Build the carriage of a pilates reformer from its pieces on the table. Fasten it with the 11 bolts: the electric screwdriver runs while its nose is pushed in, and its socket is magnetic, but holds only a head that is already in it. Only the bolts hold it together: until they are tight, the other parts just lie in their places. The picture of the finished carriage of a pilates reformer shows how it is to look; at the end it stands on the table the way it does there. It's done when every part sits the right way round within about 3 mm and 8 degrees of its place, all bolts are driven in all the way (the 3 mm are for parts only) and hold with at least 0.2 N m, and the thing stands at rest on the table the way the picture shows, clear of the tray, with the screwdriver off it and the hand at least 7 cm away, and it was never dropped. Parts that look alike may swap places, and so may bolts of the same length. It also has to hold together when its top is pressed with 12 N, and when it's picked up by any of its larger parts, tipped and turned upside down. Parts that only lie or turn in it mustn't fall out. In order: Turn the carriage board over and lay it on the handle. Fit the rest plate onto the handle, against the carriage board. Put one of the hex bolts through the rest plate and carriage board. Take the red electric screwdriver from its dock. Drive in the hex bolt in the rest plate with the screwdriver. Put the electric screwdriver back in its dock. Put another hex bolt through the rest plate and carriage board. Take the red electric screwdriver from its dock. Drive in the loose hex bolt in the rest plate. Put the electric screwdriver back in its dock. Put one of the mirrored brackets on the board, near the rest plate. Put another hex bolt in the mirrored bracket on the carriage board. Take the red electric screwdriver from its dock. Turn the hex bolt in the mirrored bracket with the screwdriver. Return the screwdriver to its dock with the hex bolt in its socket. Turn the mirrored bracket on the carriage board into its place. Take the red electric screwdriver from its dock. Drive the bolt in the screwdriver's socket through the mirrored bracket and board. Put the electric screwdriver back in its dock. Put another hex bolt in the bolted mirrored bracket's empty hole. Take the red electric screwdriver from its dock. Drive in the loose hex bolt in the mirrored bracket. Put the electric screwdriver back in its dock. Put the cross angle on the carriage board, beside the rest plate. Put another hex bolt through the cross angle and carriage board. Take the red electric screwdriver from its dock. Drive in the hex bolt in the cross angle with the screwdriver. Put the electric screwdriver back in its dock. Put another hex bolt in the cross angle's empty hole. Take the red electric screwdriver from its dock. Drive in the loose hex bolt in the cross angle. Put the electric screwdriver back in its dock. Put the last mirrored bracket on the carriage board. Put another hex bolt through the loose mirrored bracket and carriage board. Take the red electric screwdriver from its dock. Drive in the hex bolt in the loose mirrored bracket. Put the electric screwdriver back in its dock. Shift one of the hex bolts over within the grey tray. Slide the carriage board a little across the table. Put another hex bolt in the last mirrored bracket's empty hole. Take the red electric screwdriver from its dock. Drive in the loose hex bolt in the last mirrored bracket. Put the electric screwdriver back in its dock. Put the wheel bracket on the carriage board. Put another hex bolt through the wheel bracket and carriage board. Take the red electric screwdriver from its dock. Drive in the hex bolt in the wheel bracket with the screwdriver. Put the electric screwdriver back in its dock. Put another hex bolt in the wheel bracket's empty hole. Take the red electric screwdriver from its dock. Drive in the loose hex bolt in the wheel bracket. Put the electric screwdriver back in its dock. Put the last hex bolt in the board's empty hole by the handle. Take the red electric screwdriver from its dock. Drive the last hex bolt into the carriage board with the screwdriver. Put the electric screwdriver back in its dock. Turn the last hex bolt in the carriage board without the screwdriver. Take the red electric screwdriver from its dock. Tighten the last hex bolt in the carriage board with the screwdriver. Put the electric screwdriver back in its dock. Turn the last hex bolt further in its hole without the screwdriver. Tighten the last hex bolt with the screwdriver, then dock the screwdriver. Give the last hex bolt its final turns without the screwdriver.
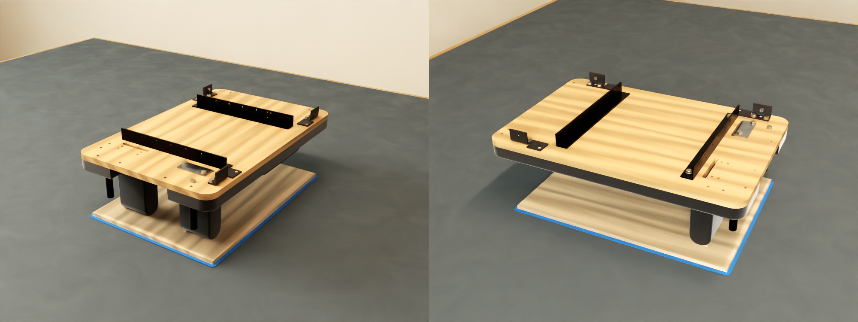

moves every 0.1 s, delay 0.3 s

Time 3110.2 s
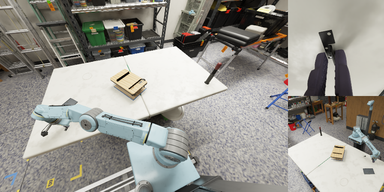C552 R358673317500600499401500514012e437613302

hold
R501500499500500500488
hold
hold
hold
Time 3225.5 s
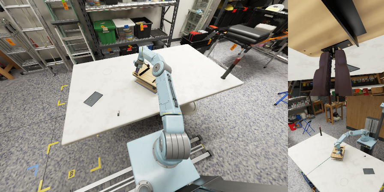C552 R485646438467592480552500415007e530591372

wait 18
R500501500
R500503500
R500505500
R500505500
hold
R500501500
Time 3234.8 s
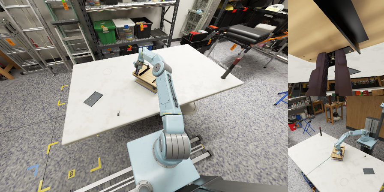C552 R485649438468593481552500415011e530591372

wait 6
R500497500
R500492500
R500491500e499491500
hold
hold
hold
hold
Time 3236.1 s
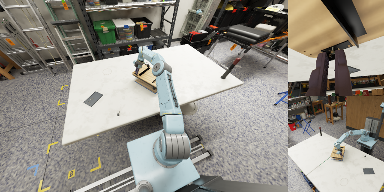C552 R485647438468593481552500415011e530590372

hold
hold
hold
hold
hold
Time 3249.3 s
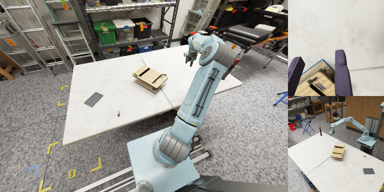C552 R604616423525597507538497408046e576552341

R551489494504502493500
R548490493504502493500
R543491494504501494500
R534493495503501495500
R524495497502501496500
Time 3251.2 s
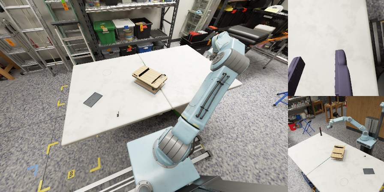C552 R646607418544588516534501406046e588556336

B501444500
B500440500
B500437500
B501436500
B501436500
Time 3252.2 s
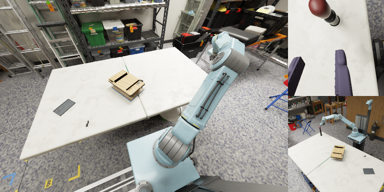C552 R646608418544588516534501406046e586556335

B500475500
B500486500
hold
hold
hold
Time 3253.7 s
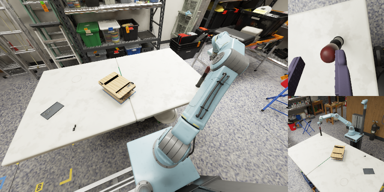C552 R646607418544588516534501406046e589556336

hold
R500503500
R499507499
R499510499
R500510499
R500509500
R500507499
R500505500
R500503500
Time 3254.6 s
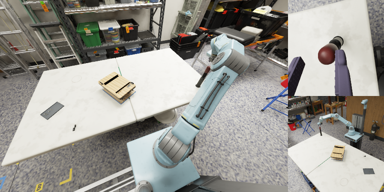C552 R646611418544588516534501406046e590556336

hold
hold
hold
hold
hold
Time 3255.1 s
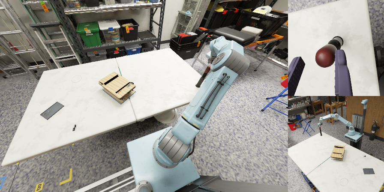C552 R646614418544588516534501406046e590557336

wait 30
R500503500
R499508501
R499512501499500499500
R499514500
R499513500
R500511500
R500510500
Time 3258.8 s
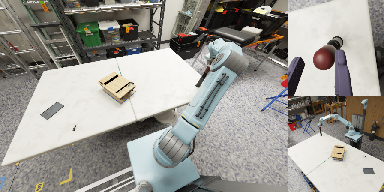C552 R645617418545588516534500406046e590557336

R500510500
R500510500
R500510500
R500510499
R500510499
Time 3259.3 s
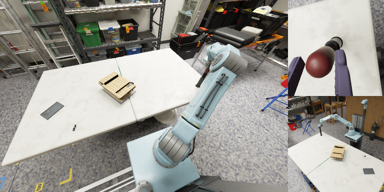C552 R645623418545588516533500406046e591559337

R499508500
R499504501
R499501502
R499500503
hold
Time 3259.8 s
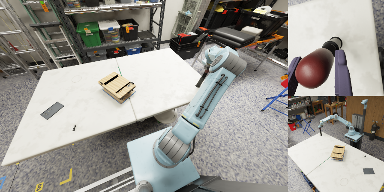C552 R645628418545588516534499406046e591560338

hold
R500500500500500500480
hold
hold
hold
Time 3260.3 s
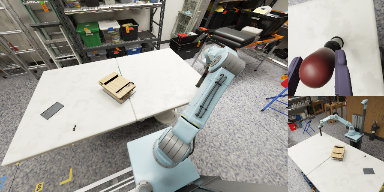C552 R645628419545588516534500406046e591561339

hold
hold
hold
hold
hold
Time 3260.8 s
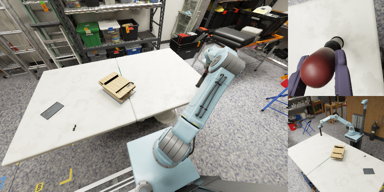C552 R645628419545588516534500406034e591561339

R500497500
R499494500
R499492500
R500491500
hold
R500496500
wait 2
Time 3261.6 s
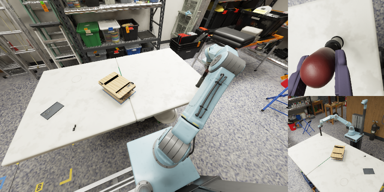C552 R645626419545588515534499406034e591560338

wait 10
R500495500
R500489501
R500479501
R500470501
R499463500
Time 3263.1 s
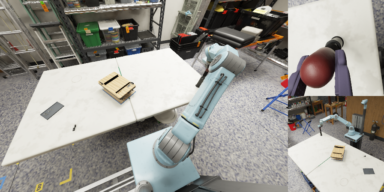C552 R645624419545588515534499406034e590560338

R499459500
R499458501
R499462501
R499468501
R499476499
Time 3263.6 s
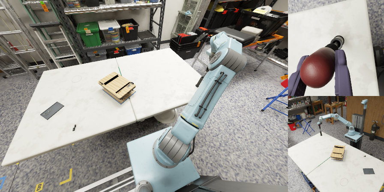C552 R644606419545588516534499406034e588556337

R492482499502504501500
R480484499505509503500e493489495
R467488499508514505500
R457497499510519508500
R449502500512523510500
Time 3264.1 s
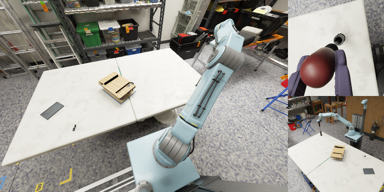C552 R642592419544588516530502404034e584554338

R446502499512525510500
R447500498511525510500
R447500498510525511500
R445501497510525511500
R444503497510525511500
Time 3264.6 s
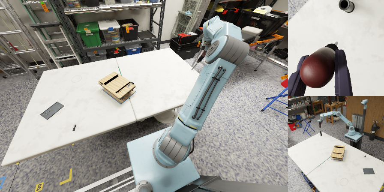C552 R616591419537591518489523403034e575543332

R444503497509526511500e482487492
R445502496509526511500
R446500495508526511500
R445500496507526511500
R444501497507526512500
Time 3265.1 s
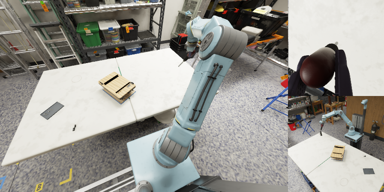C552 R586593417526594520440532427034e563534328

R444500498507526512500
R445500497506526511500
R446502496505526511500
R446502496504527512500
R445501497504527513500
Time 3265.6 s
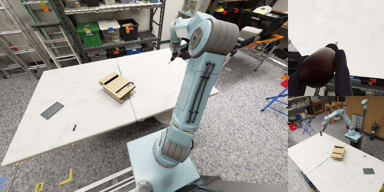C552 R555593416516596522407522469034e551529325

R444500499504526512500
R446500500503526512500e484502504
R446501500502527513500
R447501498502526513500
R446500497501526512500
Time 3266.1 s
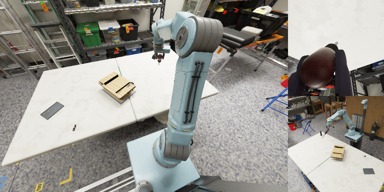C552 R525595414505597524402501520034e540527324

R448499498500526512500
R448500499500527513500
R448499498500526513500
R447500498499526513500
R446501498498526513500
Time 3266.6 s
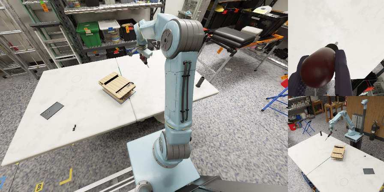C552 R495595414494597526427479565034e529529327

R446502497498526513500
R444501497497526513500
R445501497497526513500e475511507
R447502498496525513500
R446502497496525514500
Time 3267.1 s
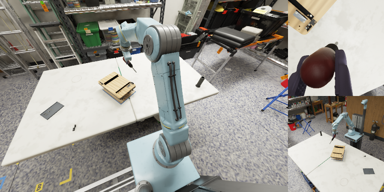C552 R466596413484595528473469591034e516533329

R445502496495525514500
R443501496494526514500
R444500498494525514500
R448500499494523513500
R454499500494520512500
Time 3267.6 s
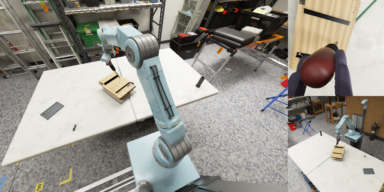C552 R435597412473592529527478594034e500540332

R464500500495516510500
R475503500497512507500
R486505499498507504500
R495506499499503502500
R500505500
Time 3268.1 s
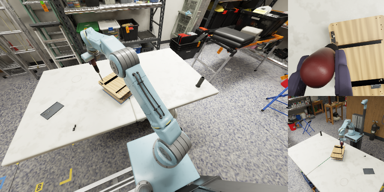C552 R410598411465589531563497578034e483553335

R501503501
hold
R500500500
hold
hold
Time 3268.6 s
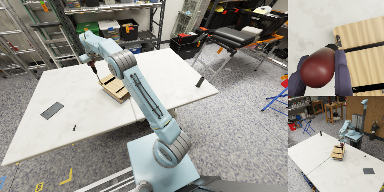C552 R408601411464588532566500575034e480555335

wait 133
R500499501
R500499506
R501500509499500500500
R501502507
R500503503
R500502501
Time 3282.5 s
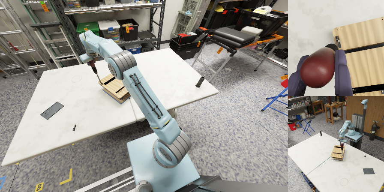C552 R408601413464588531566500575034e480556336

R501502500
hold
R500499499
hold
R500499500
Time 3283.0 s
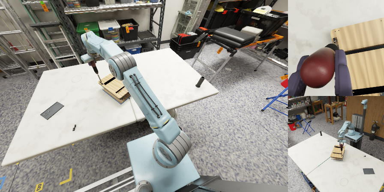C552 R408603414465588531566501575034e480559337

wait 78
R501499500
R501499500500500501500
hold
hold
hold
hold
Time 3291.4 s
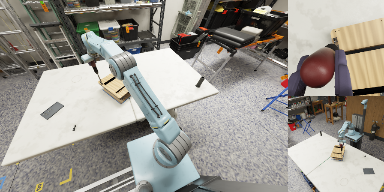C552 R408603414464588531566501575034e480558337

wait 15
R500500499
R500503499e502503501
hold
R501501501
hold
hold
hold
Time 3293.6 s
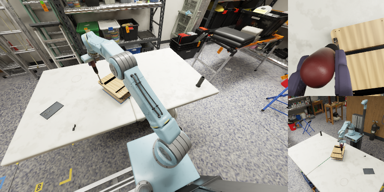C552 R408603414464588531566501575034e480558338

hold
hold
hold
hold
hold
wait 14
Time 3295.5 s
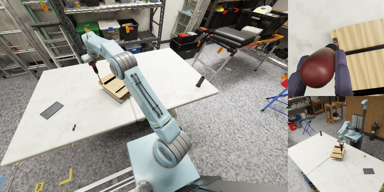C552 R408603415464588531566501575034e480558338

hold
hold
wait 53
R501500500
hold
hold
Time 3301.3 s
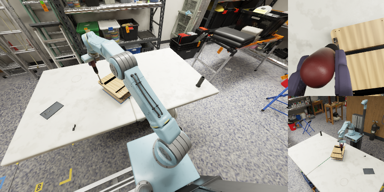C552 R408603415464588531566501575034e480558338

hold
hold
R501500500
hold
hold
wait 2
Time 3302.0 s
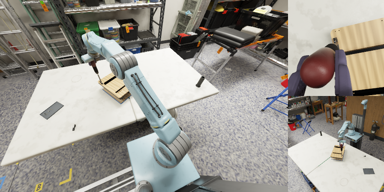C552 R408603415463588531566501575034e481558338

hold
hold
hold
hold
hold
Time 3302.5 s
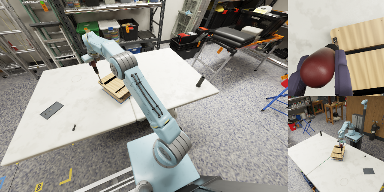C552 R408603415464588531566501575034e481558338

hold
hold
hold
hold
hold
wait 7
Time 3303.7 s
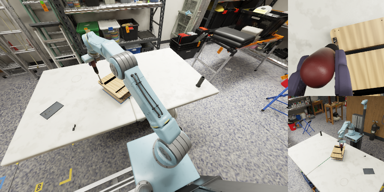C552 R408603415464588531566501575034e481558338

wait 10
R500499499
hold
hold
hold
hold
hold
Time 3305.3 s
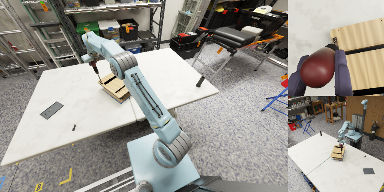C552 R408603414464588531566501575034e481558338

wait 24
R500501500
R501502500
R501502500
R500503500
R499504500
R499504500
R500504501
R500505501
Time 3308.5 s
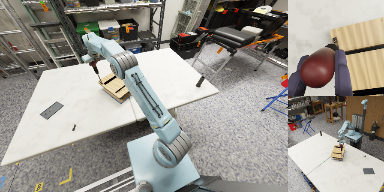C552 R408603414463588531566501575034e481558338

R500505500
hold
hold
hold
R499504500
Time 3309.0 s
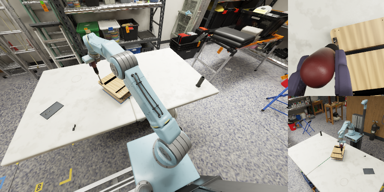C552 R408604414463588531566502575034e481558338

hold
R499505500
hold
hold
hold
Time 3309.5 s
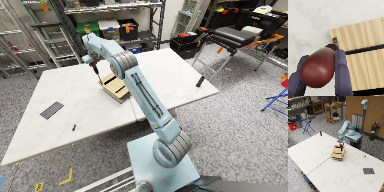C552 R408604414464588531566501575034e481557338

hold
hold
hold
hold
R499505501
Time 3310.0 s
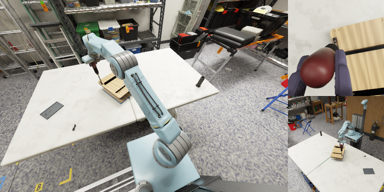C552 R408604414464588531566501575034e481557338

hold
hold
hold
hold
R500504500
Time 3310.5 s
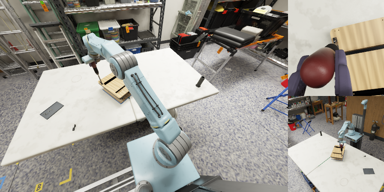C552 R408605414464588531566501575034e481558338

R500505500
R500505501
hold
hold
hold
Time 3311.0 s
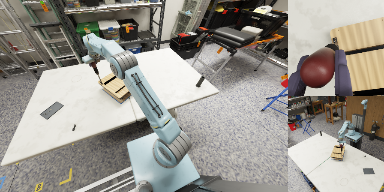C552 R408605414463588531566501575034e481557338

hold
hold
R500505500
R499505500
hold
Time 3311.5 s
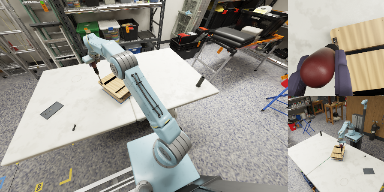C552 R408605415463588531566501575034e481558338

R499505500
hold
hold
hold
hold
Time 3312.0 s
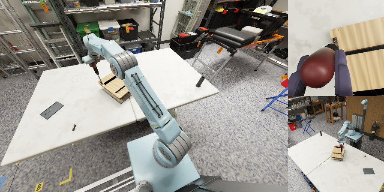C552 R408605414463588531566501575034e481558338

hold
hold
hold
hold
hold
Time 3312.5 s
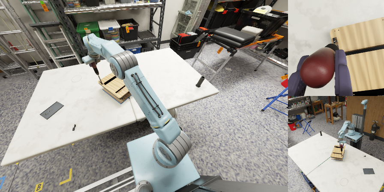C552 R408605414463588531566501575034e481557338

hold
hold
hold
hold
hold
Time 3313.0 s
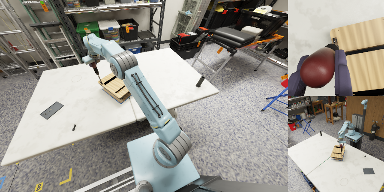C552 R408605414464588531566501575034e481558338

hold
hold
hold
hold
hold
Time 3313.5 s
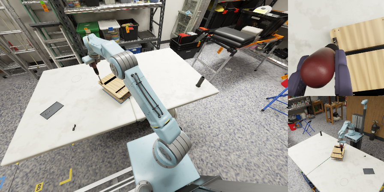C552 R408605414464588531566501575034e481558338

hold
hold
R500504500
hold
hold
